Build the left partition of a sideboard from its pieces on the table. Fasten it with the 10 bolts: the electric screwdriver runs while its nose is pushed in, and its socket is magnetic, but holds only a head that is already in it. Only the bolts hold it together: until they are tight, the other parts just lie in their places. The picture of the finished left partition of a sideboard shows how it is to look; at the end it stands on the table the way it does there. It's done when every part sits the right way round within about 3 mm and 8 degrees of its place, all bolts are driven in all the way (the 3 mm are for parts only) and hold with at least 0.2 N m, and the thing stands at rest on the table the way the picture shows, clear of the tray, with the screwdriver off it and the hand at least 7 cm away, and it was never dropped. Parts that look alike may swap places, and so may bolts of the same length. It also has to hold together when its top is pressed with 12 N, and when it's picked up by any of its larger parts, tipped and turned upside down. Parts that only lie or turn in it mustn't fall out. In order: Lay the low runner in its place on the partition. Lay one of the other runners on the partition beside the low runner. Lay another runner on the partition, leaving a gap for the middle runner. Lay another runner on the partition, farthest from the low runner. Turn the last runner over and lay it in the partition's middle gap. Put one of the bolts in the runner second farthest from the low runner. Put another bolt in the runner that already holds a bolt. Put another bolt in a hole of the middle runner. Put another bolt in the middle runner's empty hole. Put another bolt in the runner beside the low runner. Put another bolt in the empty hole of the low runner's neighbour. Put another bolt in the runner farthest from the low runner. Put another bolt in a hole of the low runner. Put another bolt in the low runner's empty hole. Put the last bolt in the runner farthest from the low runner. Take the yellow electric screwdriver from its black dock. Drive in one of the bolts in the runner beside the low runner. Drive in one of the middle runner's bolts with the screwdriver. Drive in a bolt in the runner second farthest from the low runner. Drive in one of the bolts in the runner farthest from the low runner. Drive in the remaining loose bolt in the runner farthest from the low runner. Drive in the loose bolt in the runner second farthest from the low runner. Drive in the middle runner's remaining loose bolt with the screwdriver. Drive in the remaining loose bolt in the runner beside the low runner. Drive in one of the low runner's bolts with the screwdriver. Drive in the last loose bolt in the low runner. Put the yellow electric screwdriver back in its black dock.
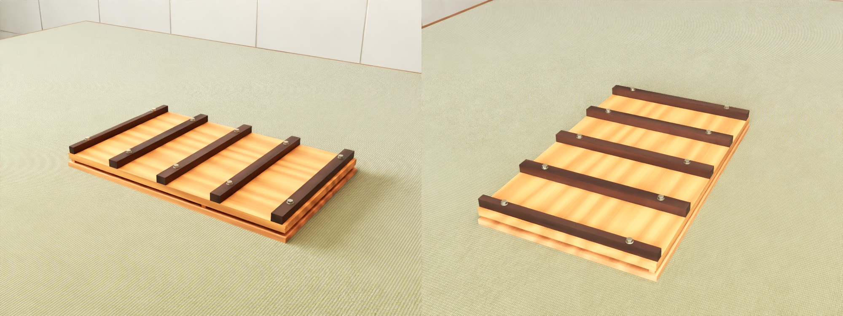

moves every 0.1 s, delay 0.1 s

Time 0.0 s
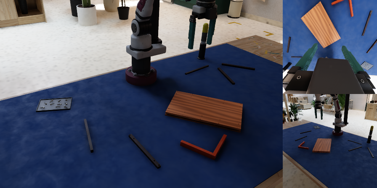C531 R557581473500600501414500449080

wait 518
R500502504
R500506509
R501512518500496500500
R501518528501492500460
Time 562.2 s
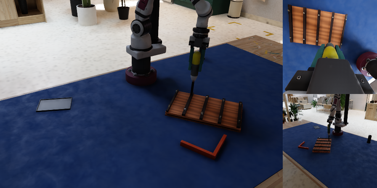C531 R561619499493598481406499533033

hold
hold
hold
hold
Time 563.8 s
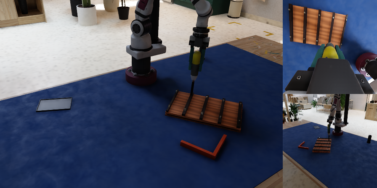C531 R561618499493598481405499531033

R500482500
R500496500
hold
hold
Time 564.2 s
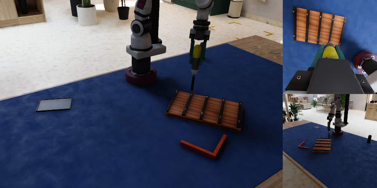C531 R561611499493598481405499530033

hold
hold
hold
hold
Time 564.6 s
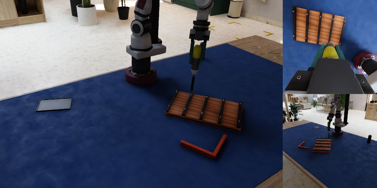C531 R561612499493598481405499530033

hold
hold
hold
hold
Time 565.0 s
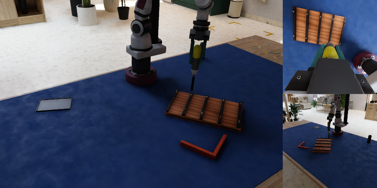C531 R561612499493598481405499530033

hold
hold
hold
hold
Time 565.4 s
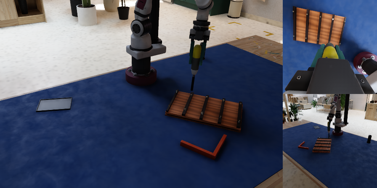C531 R561612499493598481405499530033

hold
R503499498
R509499496
R518499493500501500500
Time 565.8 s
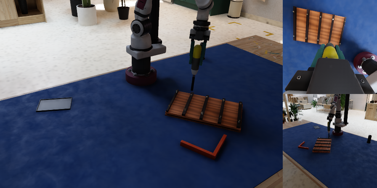C531 R561612499493598481405499530033

R528499489499502499500
R530499487499503499500
R527500488
R520500492500501499500
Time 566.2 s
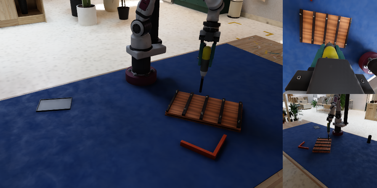C531 R572611495492598481406499533033

R512499496
R505499498
R502499499
hold
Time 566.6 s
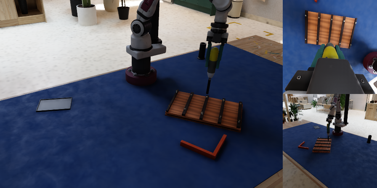C531 R577612493493598481406500534033

hold
hold
hold
hold
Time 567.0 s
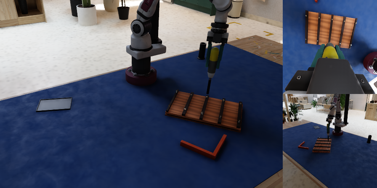C531 R578612493493598481406500534033

hold
hold
hold
hold
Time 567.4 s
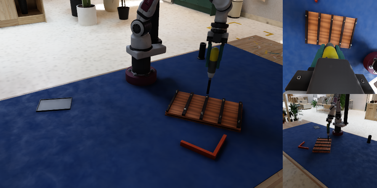C531 R578612493493598481406500534033

hold
hold
hold
hold
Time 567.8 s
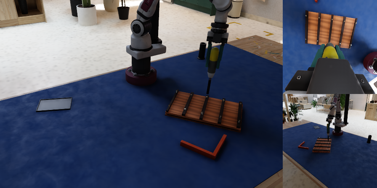C531 R578612493493598481406500534033

hold
hold
hold
hold
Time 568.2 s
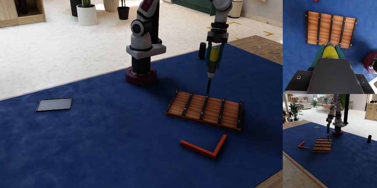C531 R578612493493598481406500534033

hold
hold
hold
hold
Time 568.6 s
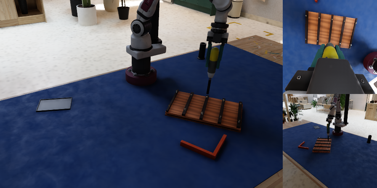C531 R578612493493598481406500534033

hold
hold
hold
hold
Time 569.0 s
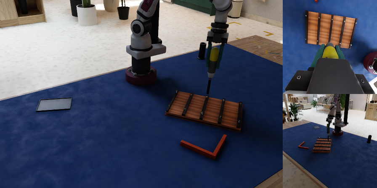C531 R578612493493598481406500534033

hold
hold
hold
hold
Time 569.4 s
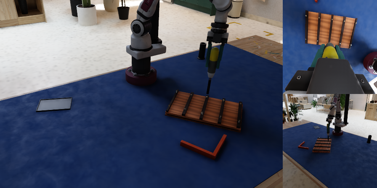C531 R578612493493598481406500534033

hold
hold
hold
hold
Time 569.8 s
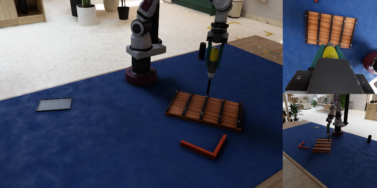C531 R578612493493598481406500534033

hold
hold
hold
hold
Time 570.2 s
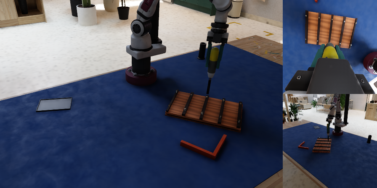C531 R578612493493598481406500534033

hold
hold
hold
hold
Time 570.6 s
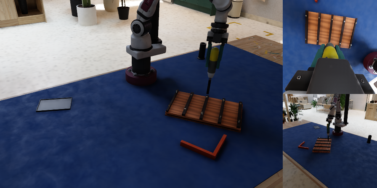C531 R578612493493598481406500534033

hold
hold
hold
hold
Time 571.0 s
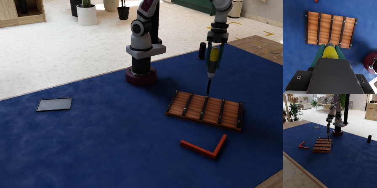C531 R578612493493598481406500534033

hold
hold
hold
hold
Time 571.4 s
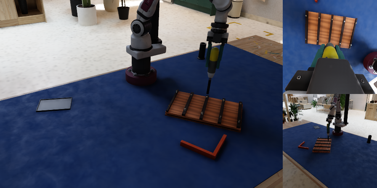C531 R578612493493598481406500534033

hold
hold
hold
hold
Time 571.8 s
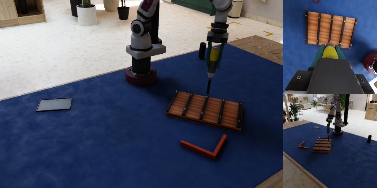C531 R578612493493598481406500534033

hold
hold
hold
hold
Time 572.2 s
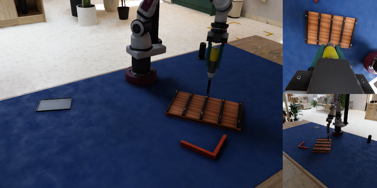C531 R578612493493598481406500534033

hold
hold
hold
R500500500
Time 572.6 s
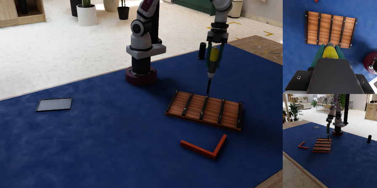C531 R578612493493598481406500534033

R500503501
R501506502
R501506501
R500505500
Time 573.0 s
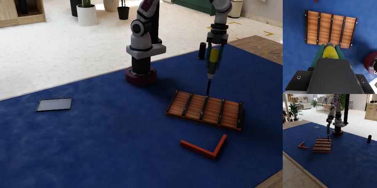C531 R578613493493598481406500534033

R499503500
R500501500
R500500500
R500501500
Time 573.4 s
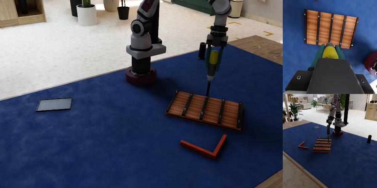C531 R578615493493598481406500534033

R500501500
R500501500
R500502500
R501503500
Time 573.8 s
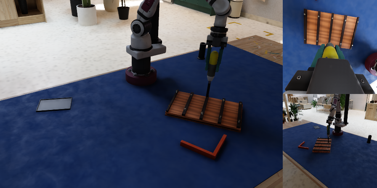C531 R578616493493598481406500534033

R501503500
hold
hold
R500503500
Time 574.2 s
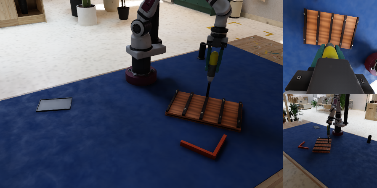C531 R578616493492598481406499534033

hold
hold
R500502500
hold
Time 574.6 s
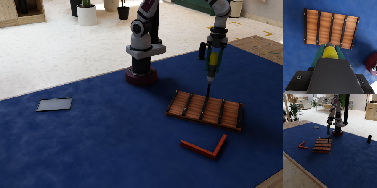C531 R578617493493598481406500534033

R500503500
hold
hold
hold
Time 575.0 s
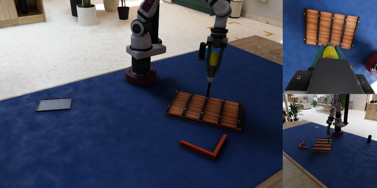C531 R578617493493598481406500534033

R499503500
hold
hold
hold
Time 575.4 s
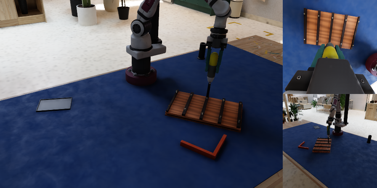C531 R578617493493598481406500534033

hold
hold
hold
hold
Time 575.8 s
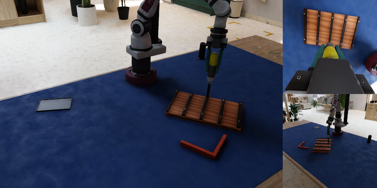C531 R578617493493598481406500534033

hold
hold
R500503500
R500504500
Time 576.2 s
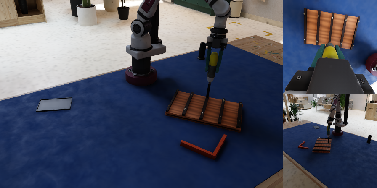C531 R578617493493598481406500534033

R500504500
hold
hold
R499504500
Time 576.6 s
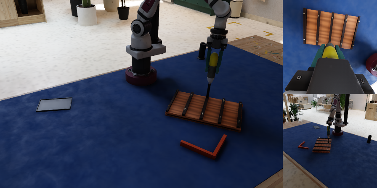C531 R578618493493598481406500534033

hold
hold
R500503500
hold
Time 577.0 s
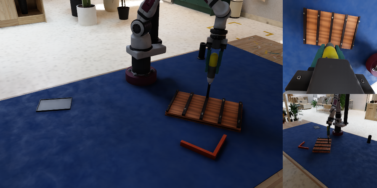C531 R578618493493598481406500534033

R500504500
hold
hold
hold
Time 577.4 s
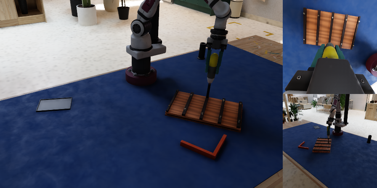C531 R578618493493598481406500534033

R499503500
hold
R499504500
hold
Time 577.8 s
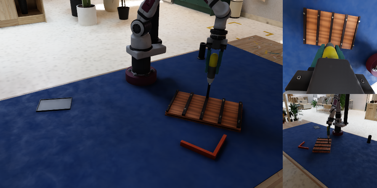C531 R578618493493598481406500534033

hold
hold
hold
hold
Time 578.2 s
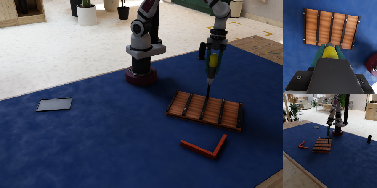C531 R578619493493598481406500534033

R500504500
hold
hold
hold
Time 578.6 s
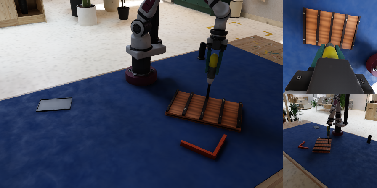C531 R578619493493598481406500534033

hold
hold
R499504500
hold
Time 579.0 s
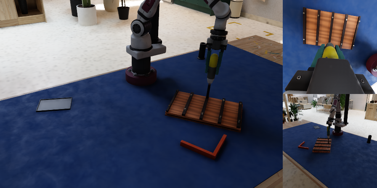C531 R578619493493598481406500534033

hold
hold
hold
hold
